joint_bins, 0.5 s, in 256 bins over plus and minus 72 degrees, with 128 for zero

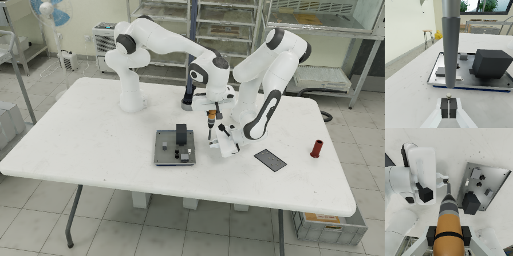R joints 18 36 45 84 -19 78 -136, 464 167 284, -16 -6 -99, 33 -94 1, 35. L joints -47 35 46 147 93 51 6, 461 180 89, 23 -94 -24, -97 -24 1, 2. Camera 1648 196 1075, -80 -8 -60, -13 99 4

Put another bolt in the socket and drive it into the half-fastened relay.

129 129 128 127 128 129 128 0 128 129 128 129 131 129 125 0
